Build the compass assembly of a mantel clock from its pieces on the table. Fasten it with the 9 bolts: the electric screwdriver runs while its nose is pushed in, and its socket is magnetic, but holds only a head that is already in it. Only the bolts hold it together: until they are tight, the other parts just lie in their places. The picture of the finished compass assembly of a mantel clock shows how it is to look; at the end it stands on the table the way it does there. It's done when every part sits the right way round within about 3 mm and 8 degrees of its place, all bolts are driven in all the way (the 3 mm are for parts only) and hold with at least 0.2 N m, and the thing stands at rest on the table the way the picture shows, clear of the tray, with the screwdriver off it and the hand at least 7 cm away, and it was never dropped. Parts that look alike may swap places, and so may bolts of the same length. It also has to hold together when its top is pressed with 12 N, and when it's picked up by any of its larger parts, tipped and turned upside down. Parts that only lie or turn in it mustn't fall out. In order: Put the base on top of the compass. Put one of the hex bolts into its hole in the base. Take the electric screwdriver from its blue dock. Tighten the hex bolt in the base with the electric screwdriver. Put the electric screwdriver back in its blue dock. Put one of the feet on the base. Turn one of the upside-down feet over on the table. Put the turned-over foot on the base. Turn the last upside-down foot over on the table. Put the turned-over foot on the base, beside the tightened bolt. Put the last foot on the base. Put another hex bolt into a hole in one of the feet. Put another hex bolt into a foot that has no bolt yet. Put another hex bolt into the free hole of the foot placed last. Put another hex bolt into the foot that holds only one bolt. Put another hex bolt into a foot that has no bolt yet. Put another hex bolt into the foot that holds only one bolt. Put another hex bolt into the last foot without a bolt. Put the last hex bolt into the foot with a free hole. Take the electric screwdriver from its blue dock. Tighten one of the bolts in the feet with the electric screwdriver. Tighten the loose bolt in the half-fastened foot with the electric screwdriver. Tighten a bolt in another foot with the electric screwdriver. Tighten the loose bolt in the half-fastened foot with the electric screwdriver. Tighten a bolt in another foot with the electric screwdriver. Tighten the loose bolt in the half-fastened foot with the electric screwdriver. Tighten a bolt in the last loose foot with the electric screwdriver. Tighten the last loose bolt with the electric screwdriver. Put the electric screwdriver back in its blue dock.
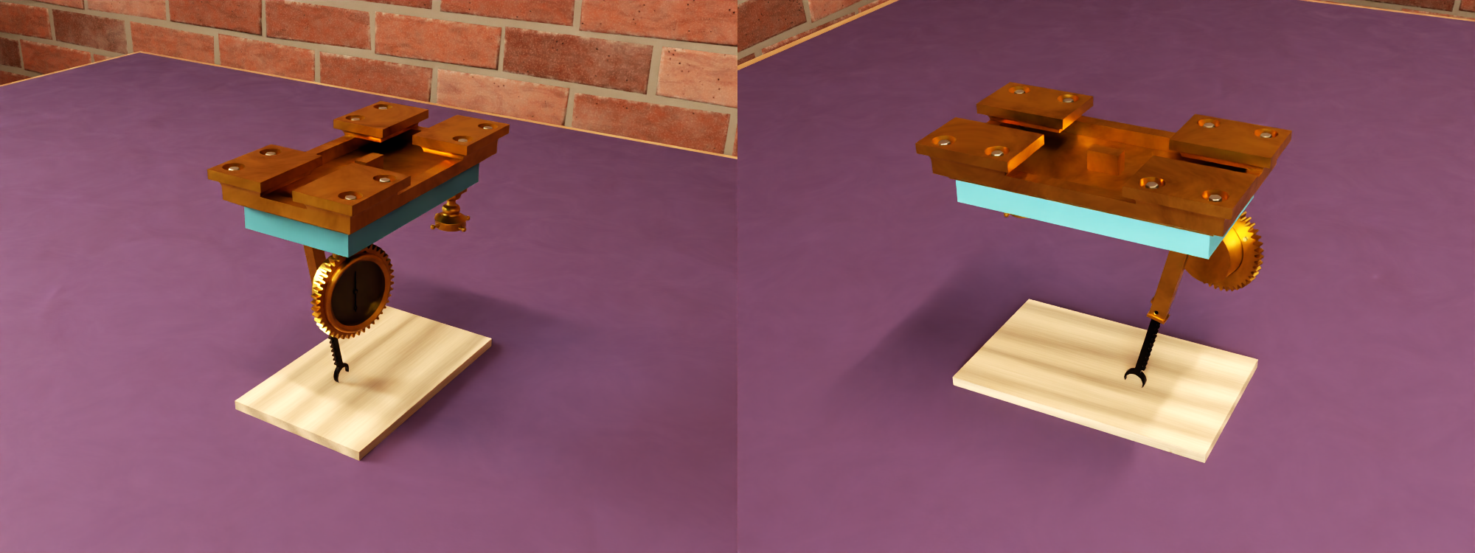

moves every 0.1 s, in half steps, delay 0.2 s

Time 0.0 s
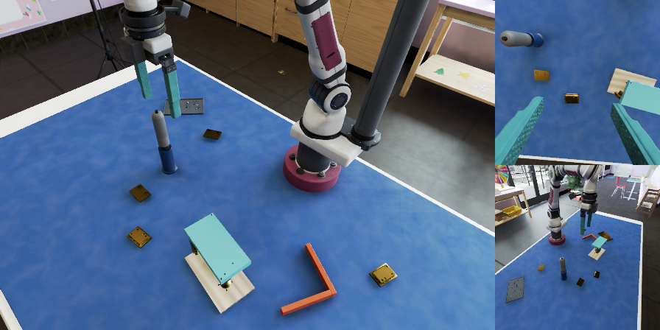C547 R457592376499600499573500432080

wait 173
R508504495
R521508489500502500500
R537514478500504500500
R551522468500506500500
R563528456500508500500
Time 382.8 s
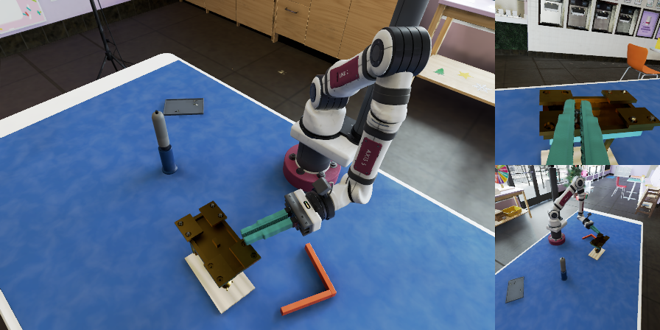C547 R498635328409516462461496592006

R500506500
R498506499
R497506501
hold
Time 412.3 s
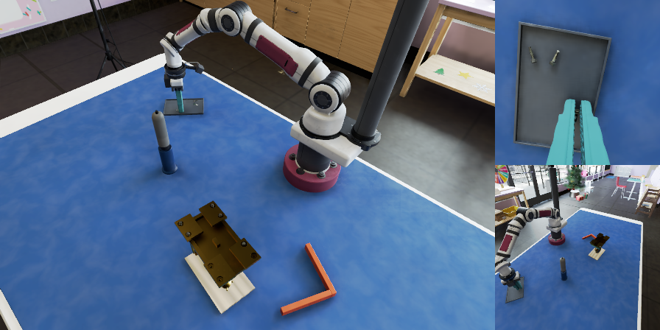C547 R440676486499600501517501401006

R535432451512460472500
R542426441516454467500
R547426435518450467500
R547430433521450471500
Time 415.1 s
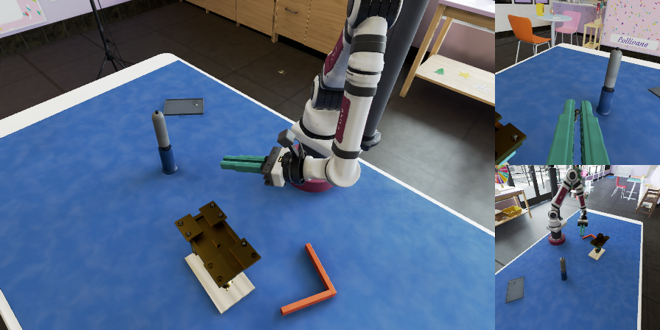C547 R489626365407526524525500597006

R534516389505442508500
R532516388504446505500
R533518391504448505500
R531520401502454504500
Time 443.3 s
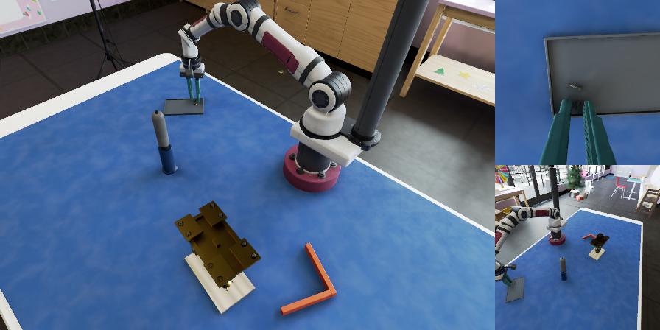C547 R450677502499600501400499505014

R497488489
R499490490500502500497
R500496493
R499498494
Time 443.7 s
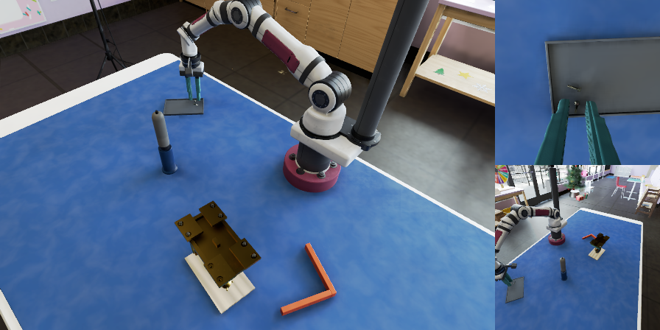C547 R450674501499600501400499505019

R499500497
hold
hold
hold
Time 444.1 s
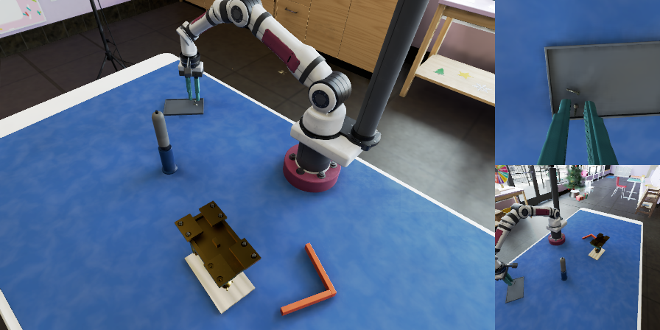C547 R450674500499600501400499506016

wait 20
R500502500500502500500
R500504500500504500495
R500504500500506500500
R498504499
R500506500500502500500
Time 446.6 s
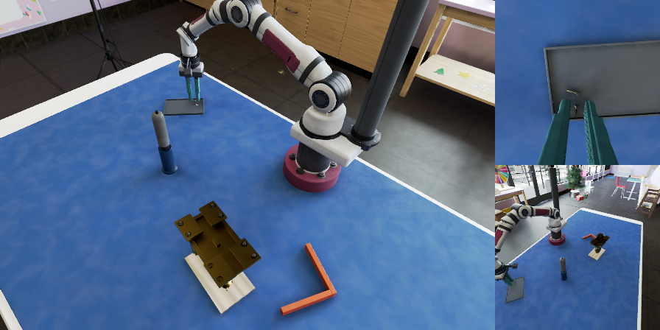C547 R450675500499600501400499509011

R500506500500502500500
R502506501
R502508501
R502508501
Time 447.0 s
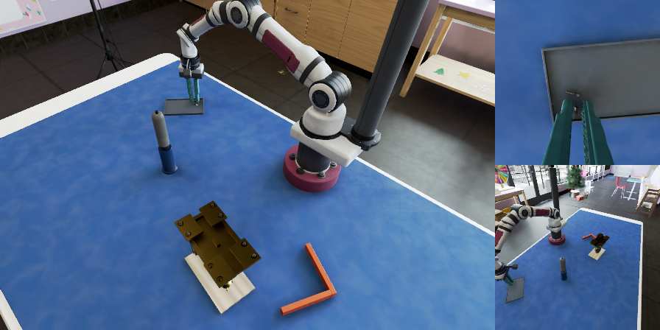C547 R450676500499600501401499510011

R500508500
R499506497
R499506497
hold
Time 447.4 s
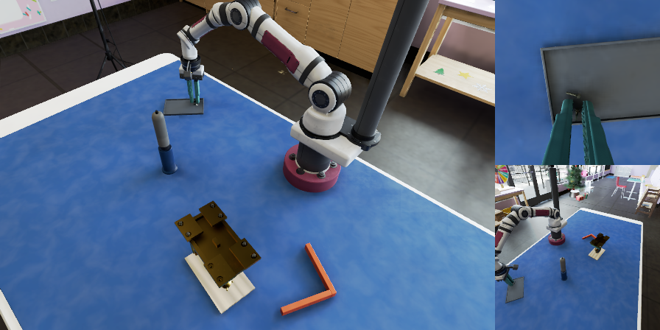C547 R450678500499600501401499510011

hold
R500502500500500500489
hold
hold
R498502499500500500500
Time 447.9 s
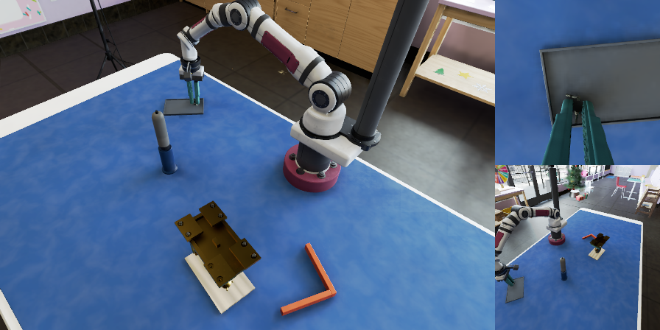C547 R450678500499600501401499510009

hold
hold
hold
hold
hold
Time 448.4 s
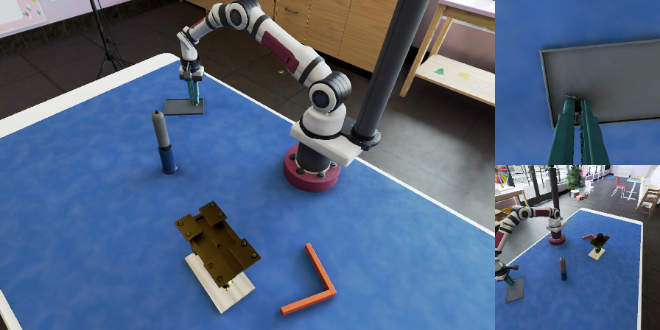C547 R450678500499600501401499510006

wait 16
R500500500
R500496500
R501488498500498500500
R503476488499490497500
R507464474500480493500
R511458455503466488500
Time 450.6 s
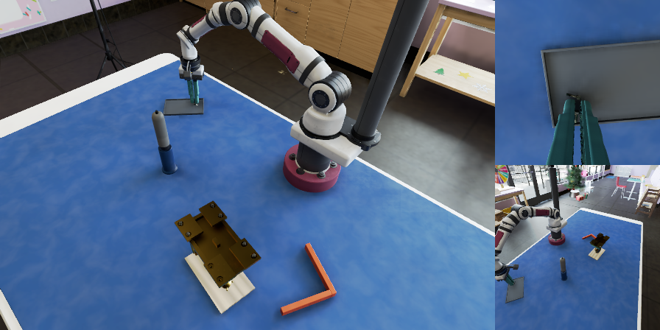C547 R450675499500600501400499507006

R515454439502454485500
R520450423503444480500
R522448415502438478500
R523450411503436476500
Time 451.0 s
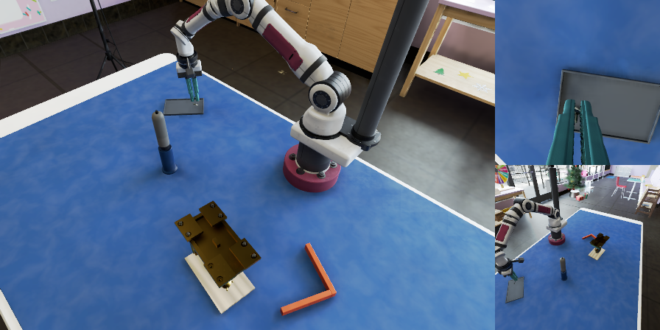C547 R453666487508600505403509477006

R522452412503436476500
R523454413503436476500
R525456412504436474500
R524460409506436475500
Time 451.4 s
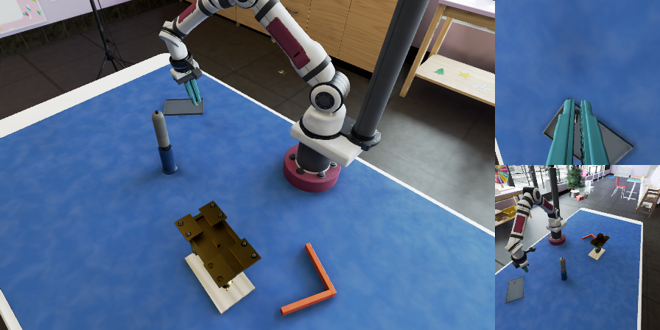C547 R458656468518597516426524437006

R522462405506436475500
R522460408507436474500
R521458409509436475500
R518462410509436475500
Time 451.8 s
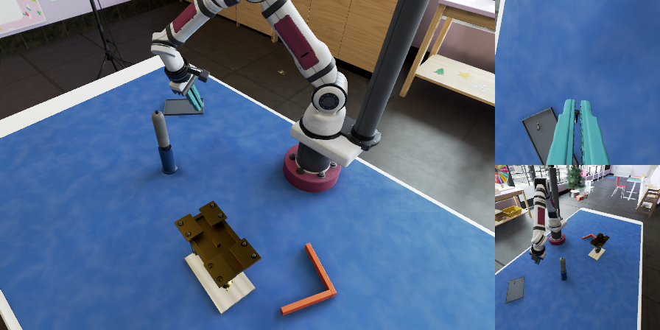C547 R463648449523592532467538414006

R517464409511436474500
R515466408511438474500
R513466407513438475500
R514470405515438476500
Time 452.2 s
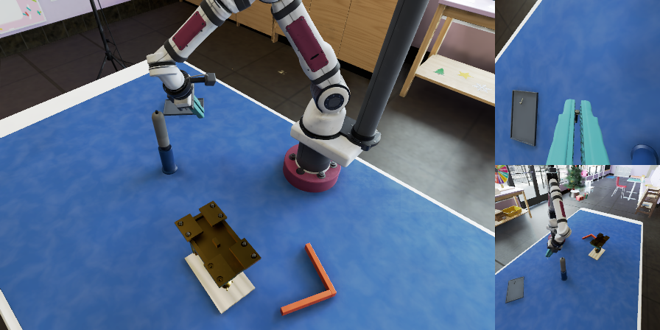C547 R467640430520584550515548413006

R514472402518438476500
R514474402518438476500
R513478404519438477500
R514482402521438478500
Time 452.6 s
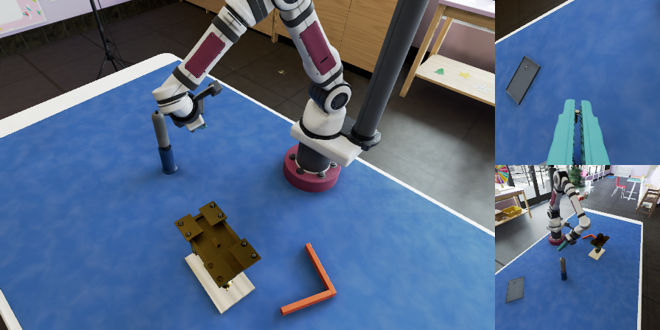C547 R470634410506574566558551437006

R512484401523440479500
R510488400524442480500
R510492400526442481500
R510494398527442484500
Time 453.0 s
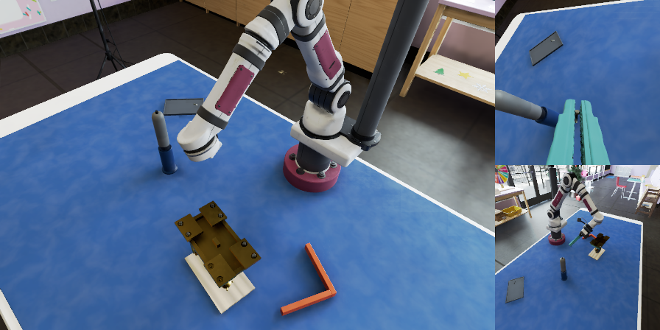C547 R473631390485563576585548478006

R510494398527442486500
R511496396529444487500
R511500396531444489500
R509500395531446491500
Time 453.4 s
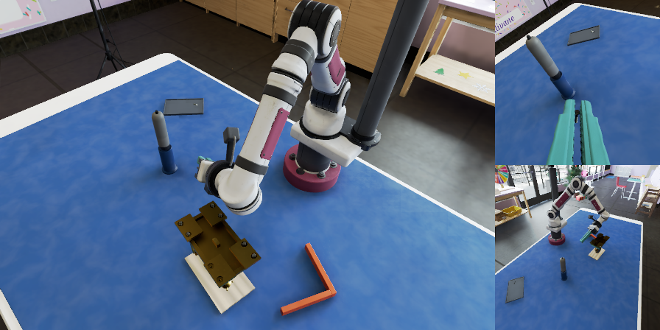C547 R476629369459549577589538524006

R507496394530446493500
R511498391531446496500
R514504391533446497500
R512508387533448500500
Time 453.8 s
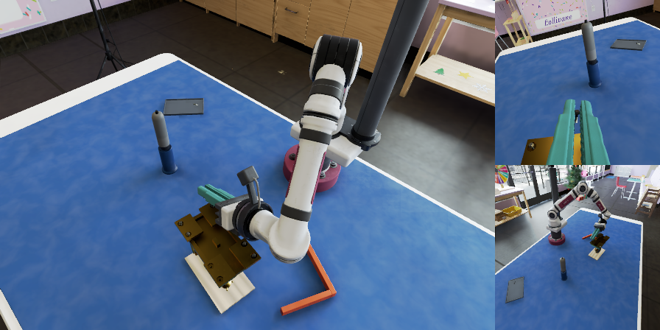C547 R478629348434536566574524562006

R509512388531450503500
R510516398528454504500
R513516411524460503500
R511514434517470503500
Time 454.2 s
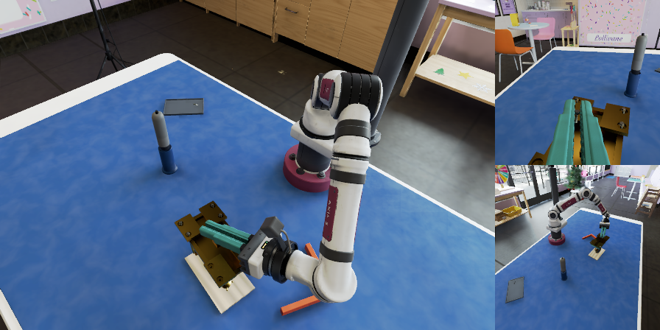C547 R481631326414522546548507587006

R507510455511480502500
R503506476506490501500
hold
R501500498500498500500
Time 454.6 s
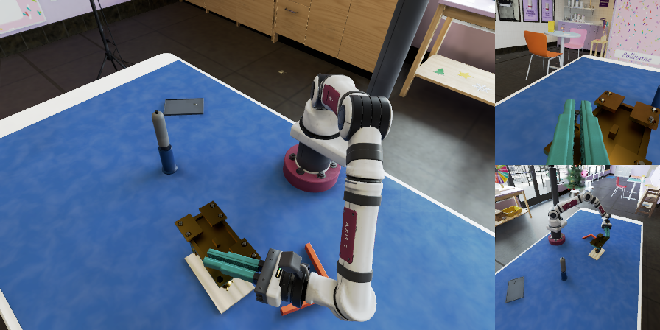C547 R482633316408517534535499594006

hold
hold
hold
hold
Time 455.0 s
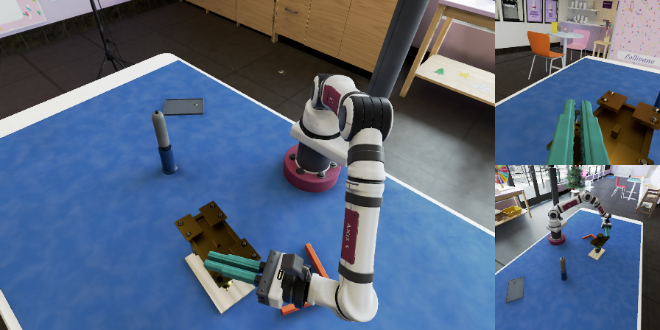C547 R483633316407517534534499594006

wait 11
R499502502
R497504501
R499508502
R499512502
R501512503
R502510501
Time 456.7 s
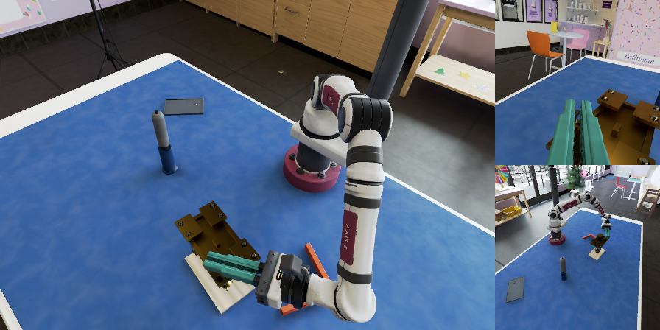C547 R482634316407517534534499594006

R500508500
R500506500
R500504500
R500506500
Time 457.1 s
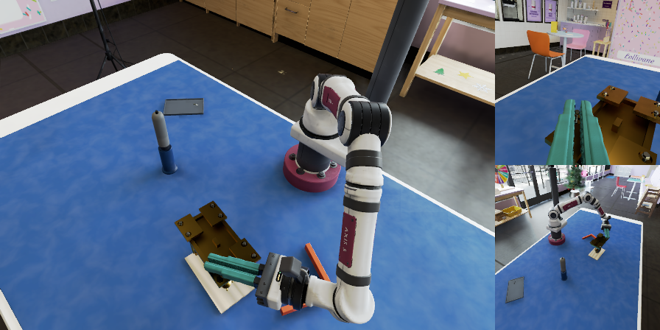C547 R482636316407516534534499594006

hold
hold
hold
hold
hold
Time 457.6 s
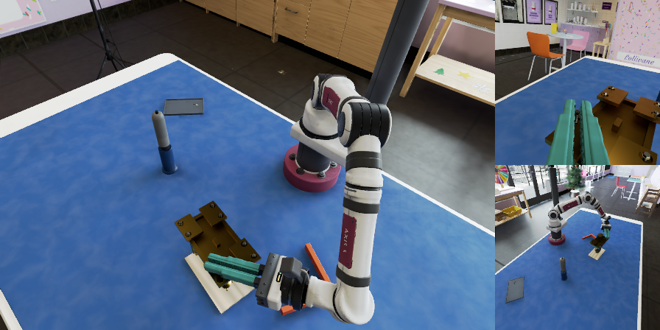C547 R482636316407516534534499594006

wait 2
R498502499
R498500499
R500498500
R502498501
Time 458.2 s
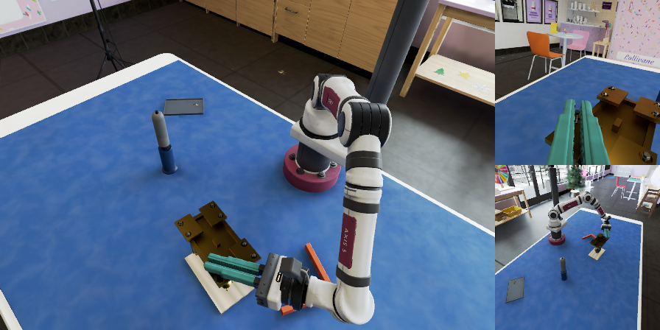C547 R482636316407516534534499594006

hold
R502502501
R503504499
R501506498
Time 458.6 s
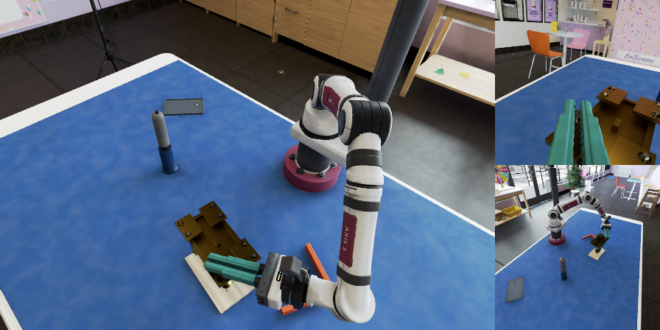C547 R483636316407517534534499594006

hold
hold
hold
hold
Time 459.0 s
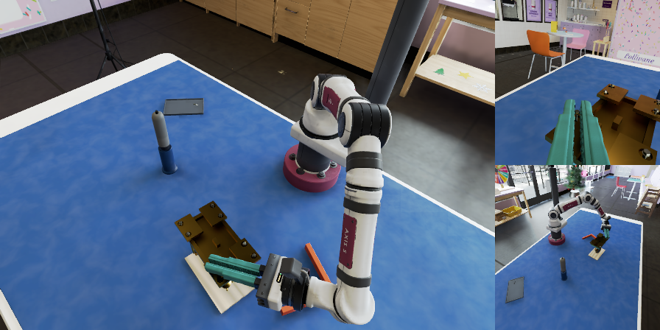C547 R483637316407517534534499594006

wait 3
R500502500
R501504498500500500514
R501504498500500500507
hold
R500500500
hold
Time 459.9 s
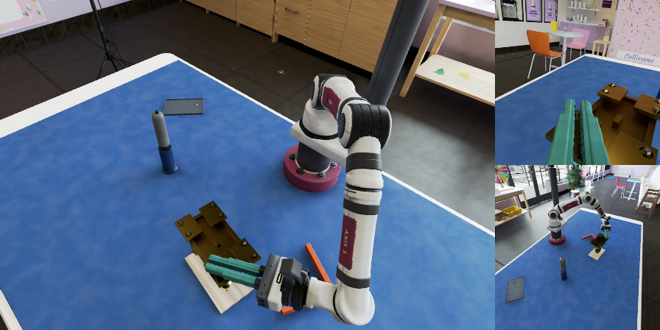C547 R483637316407517534534499594019

hold
hold
hold
hold
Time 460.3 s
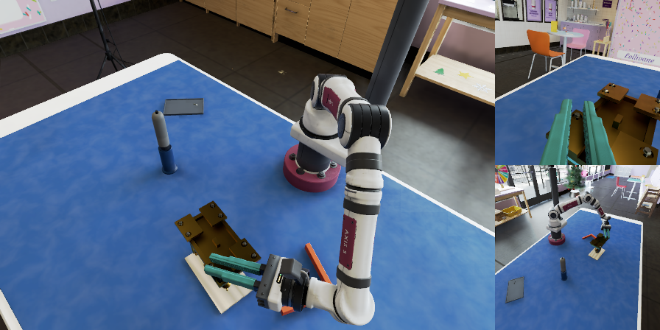C547 R483637316407517534534499594013

hold
hold
hold
hold
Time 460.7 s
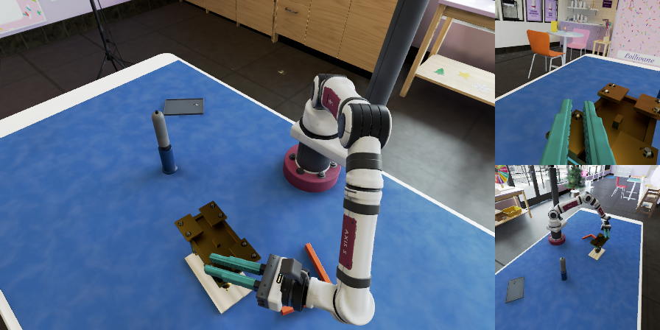C547 R483637316407517534534499594013

hold
hold
hold
hold
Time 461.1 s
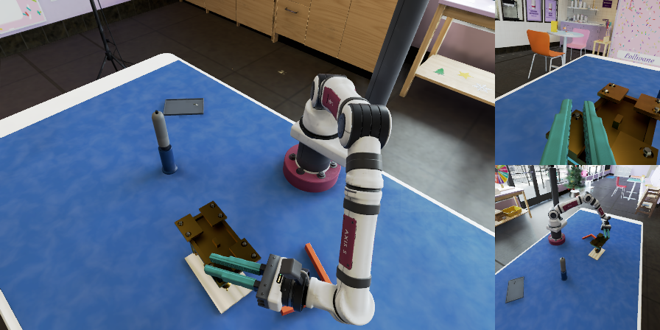C547 R483637316407517534534499594013

hold
hold
hold
hold
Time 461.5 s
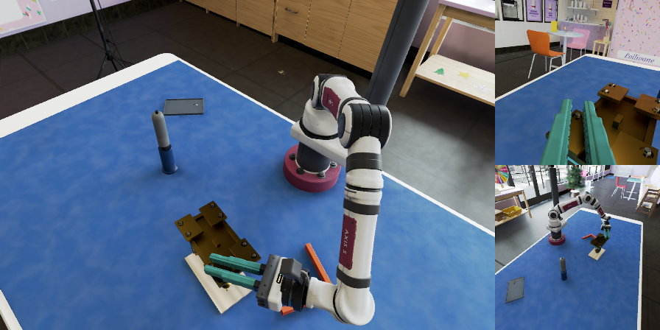C547 R483637316407517534534499594013

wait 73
R500496500
R499488502
R498478511494506501500
R499470525487512501500
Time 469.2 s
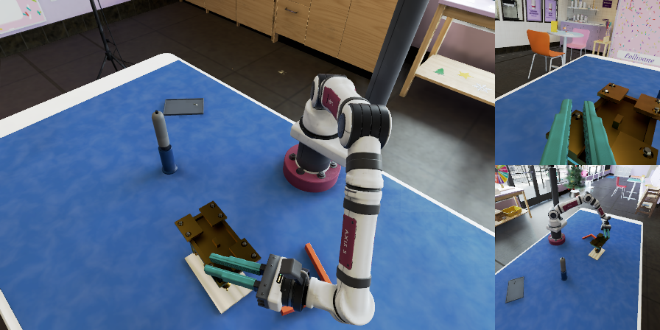C547 R483637316407517534534499594013

R495466546477522502500
R490464569465534504509
R487466589455546507500
R486468602450552511500
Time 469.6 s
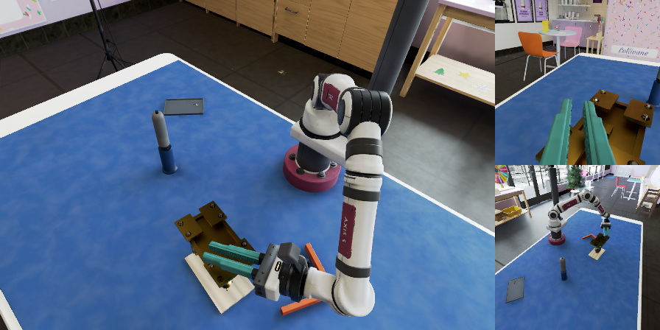C547 R482630323411520541544511589013

R487472607448558515500
R487476607446562518500
R485480604450562520500
R485484604452564524500
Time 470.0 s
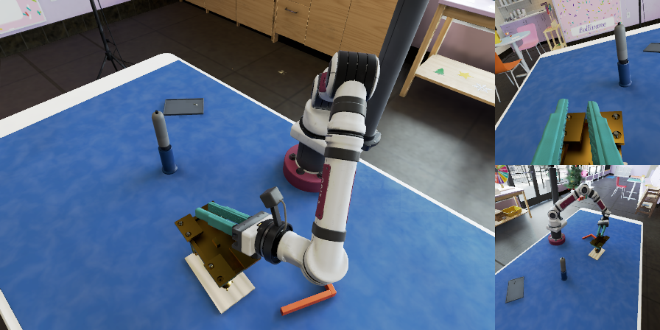C547 R479624344429533562570543557022

R485490604455566526500
R489496601459566528500
R490500600461566532500
R492502599463570533500
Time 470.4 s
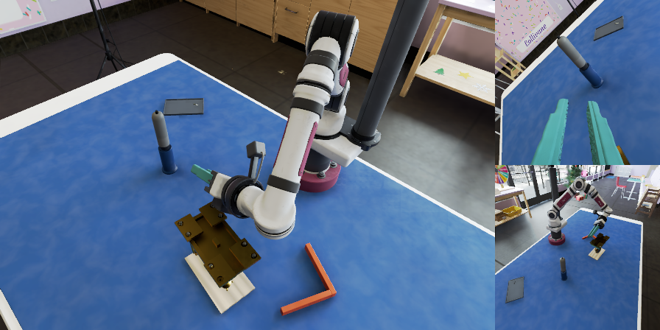C547 R475621365453547575574567504022

R491502598464572534500
R489502597468572536500
R487506596472572537500
R487510596474574538500
